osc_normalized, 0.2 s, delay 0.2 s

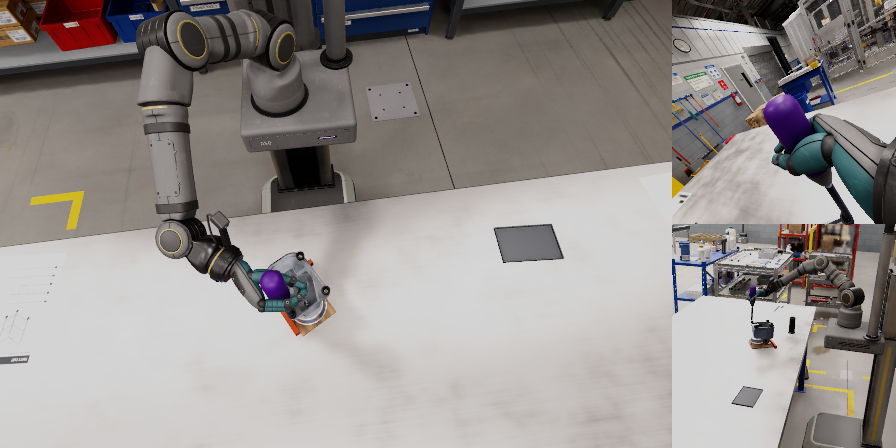R 607 43 281, -7 96 -26, 100 6 -4, 0, tips 13 38 103, 18 50 104, 4 43 103. Base. Camera 801 108 870, -46 0 -89, 9 100 -4

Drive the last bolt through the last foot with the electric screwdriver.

[0.001, 0.001, 0.006, 0.000, 0.000, 0.000, 1.00, 0.000, 0.000, 0.000, 0.000, 0.000, 0.000, 0.000, 0.000, 0.000, 0.000, 0.000, 0.000]
